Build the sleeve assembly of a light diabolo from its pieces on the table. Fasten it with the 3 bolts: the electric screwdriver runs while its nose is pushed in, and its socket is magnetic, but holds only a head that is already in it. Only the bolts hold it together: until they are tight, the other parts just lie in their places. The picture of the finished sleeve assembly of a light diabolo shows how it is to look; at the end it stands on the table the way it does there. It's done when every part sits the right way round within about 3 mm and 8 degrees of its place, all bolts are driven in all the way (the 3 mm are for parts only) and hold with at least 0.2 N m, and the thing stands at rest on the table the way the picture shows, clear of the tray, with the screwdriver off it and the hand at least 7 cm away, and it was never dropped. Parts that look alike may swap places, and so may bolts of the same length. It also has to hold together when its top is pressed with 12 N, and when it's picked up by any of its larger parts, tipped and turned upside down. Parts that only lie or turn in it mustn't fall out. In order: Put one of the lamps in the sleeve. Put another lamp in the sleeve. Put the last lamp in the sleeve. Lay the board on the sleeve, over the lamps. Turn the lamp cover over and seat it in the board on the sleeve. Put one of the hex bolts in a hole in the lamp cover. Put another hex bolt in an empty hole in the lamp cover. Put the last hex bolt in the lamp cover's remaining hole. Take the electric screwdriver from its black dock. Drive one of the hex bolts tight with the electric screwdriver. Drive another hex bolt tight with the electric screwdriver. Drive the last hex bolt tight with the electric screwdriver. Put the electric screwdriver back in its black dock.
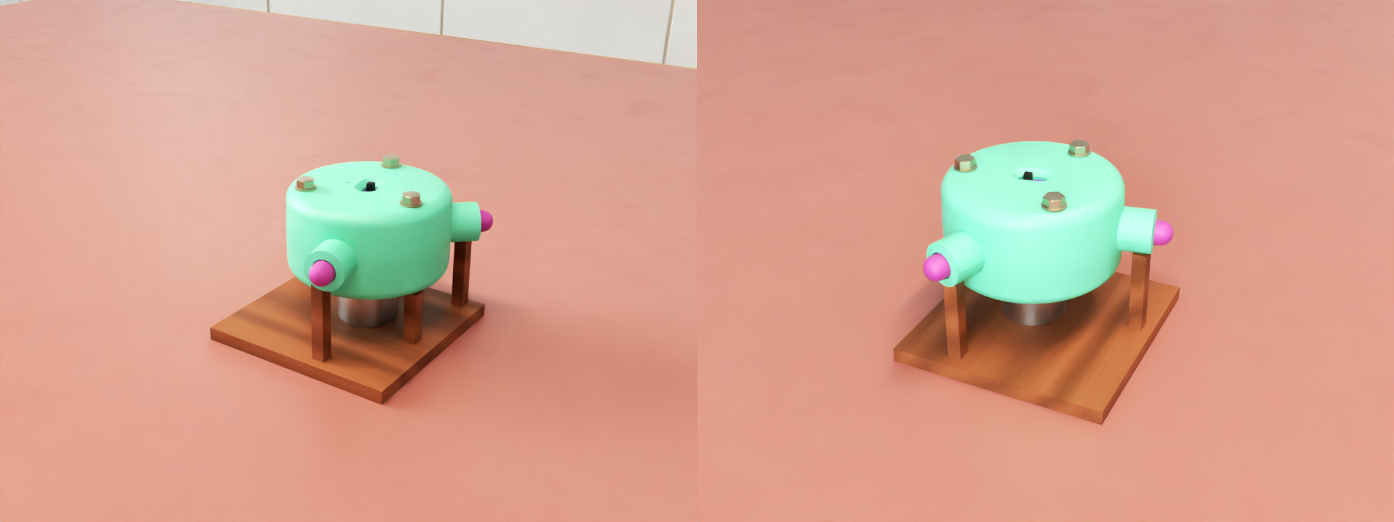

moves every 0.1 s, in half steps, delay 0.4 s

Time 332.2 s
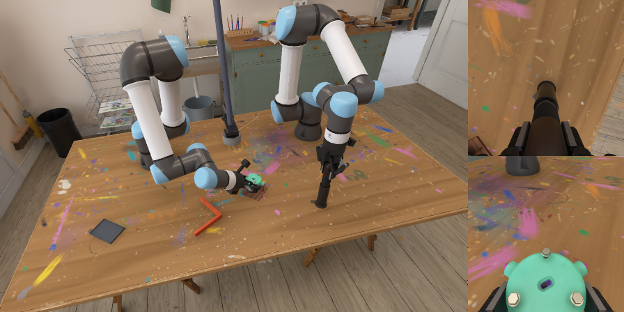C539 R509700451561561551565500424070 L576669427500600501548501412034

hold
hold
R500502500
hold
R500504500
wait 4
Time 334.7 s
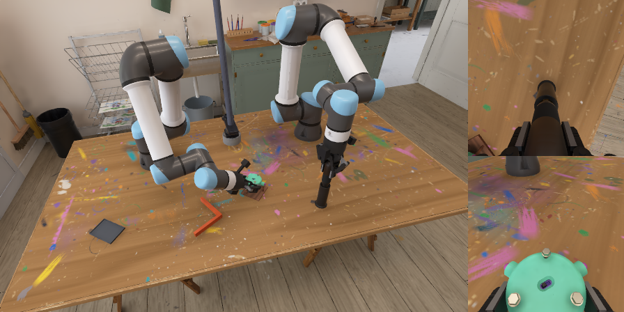C539 R509700451561561551565500424070 L576666427500600501548501412034

L498414500502502500500
L486426505502512500500
L474442514500524500500
L453468523500540500500
L435486531502556500500
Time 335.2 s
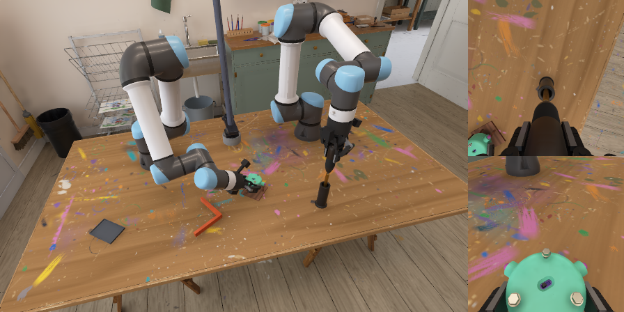C539 R509700451561561551565500424070 L576646427500600501548501412034

L423500537502564500500
L418504540500568500500
L418506541500570502500
L418508540500570502500
L417506537500568502500
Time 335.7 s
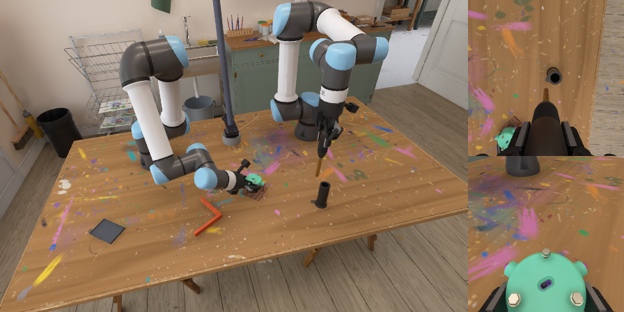C539 R509700451561561551565500424070 L567634432500600502520502402034

L414506539502570500500
L414504540502570500500
L414504540500568502500
L416506539500568502500
L423508537501566502500
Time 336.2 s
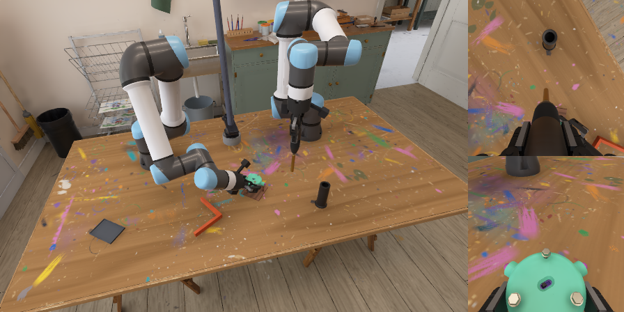C539 R509700451561561551565500424070 L544636442501600501456501410034

L437516530501554502500
L453528521500538502500
L477538511500520500500
L491540504500510500500
L500530500
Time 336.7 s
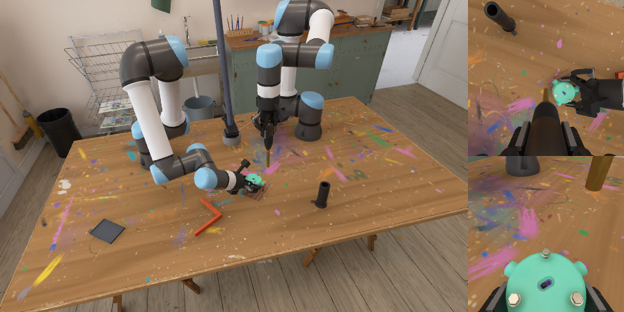C539 R509700451561561551565500424070 L521638453501600502411502455034

L502518500
hold
L500500500
hold
hold
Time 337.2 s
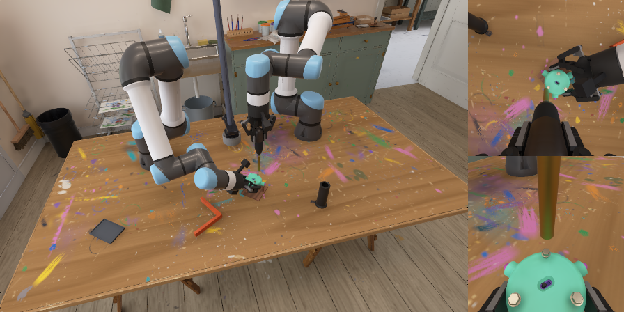C539 R509700451561561551565500424070 L515647456501600502404502473034

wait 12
L500500498
L499502498
L497504497
L495506497502500500500
L495506495
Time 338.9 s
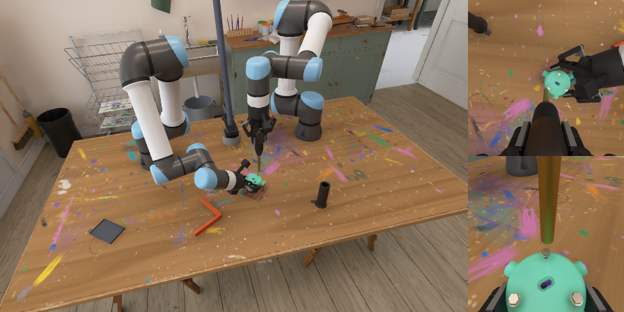C539 R509700451561561551565500424070 L515648456501600501404501473034

L497506495
L497502497
hold
hold
hold
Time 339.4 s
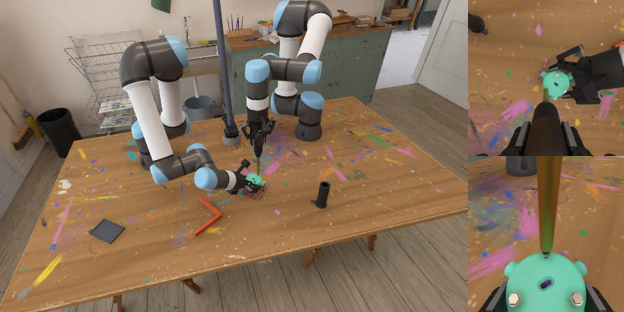C539 R509700451561561551565500424070 L514650455501600502404502473034

hold
hold
L500502498
L500508500
L502512500
L500514500
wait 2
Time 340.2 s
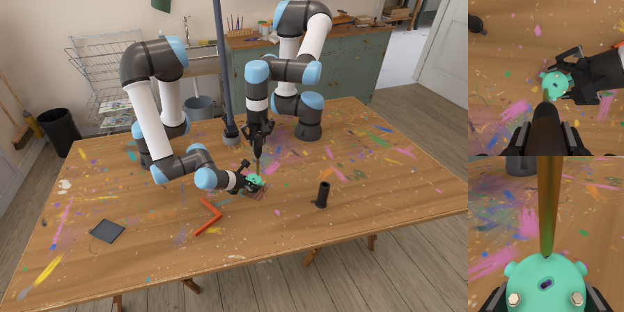C539 R509700451561561551565500424070 L514651455501600502404501473034

L502510500
hold
L500510500
L500508500
L500510500
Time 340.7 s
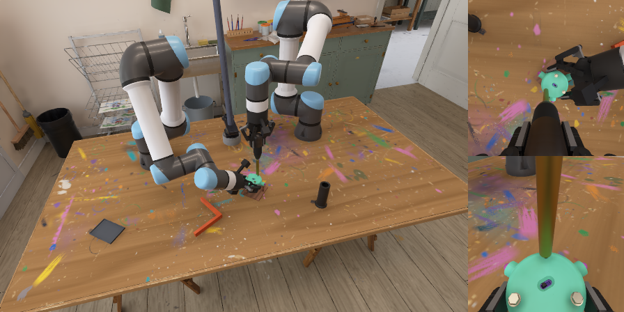C539 R509700451561561551565500424070 L513652455500600503404501473034

L500510500
L500510500
L500510500
L500510500
L500510500
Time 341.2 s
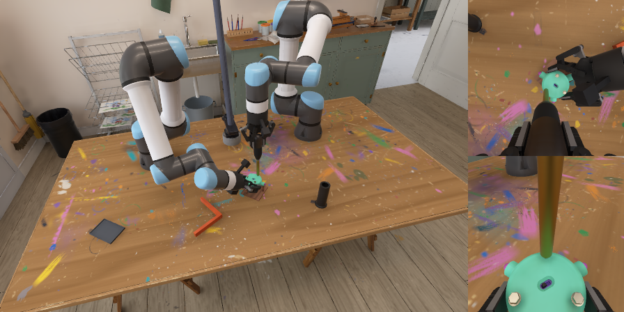C539 R509700451561561551565500424070 L514652455501600503404501473034

L502512500
hold
hold
hold
hold
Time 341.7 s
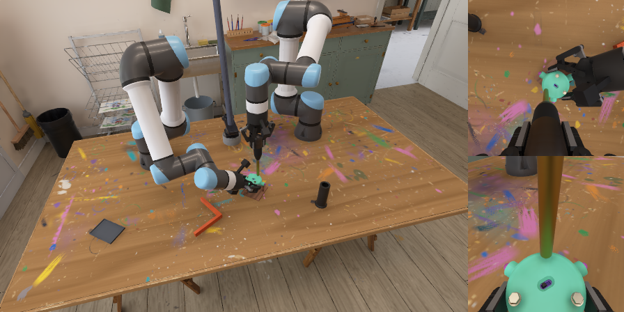C539 R509700451561561551565500424070 L514653455501600503404502473034

L500510500
hold
L500510500
hold
L500512500
